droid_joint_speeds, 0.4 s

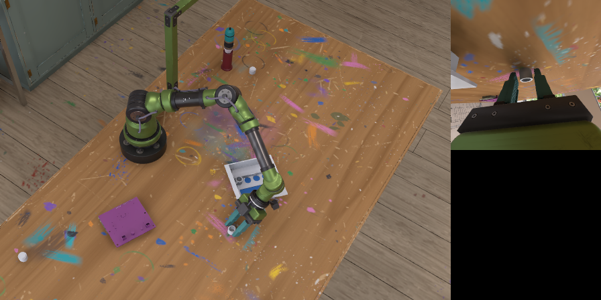R joints -31 66 -51 77 -11 78 84, 461 -103 23, -26 -57 -78, 91 -41 0, 35. Camera 841 -889 1657, -29 51 -81, 83 56 6

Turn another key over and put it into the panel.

[0.46, -0.60, 0.38, 0.40, 0.65, -0.54, -0.41, 0.63]
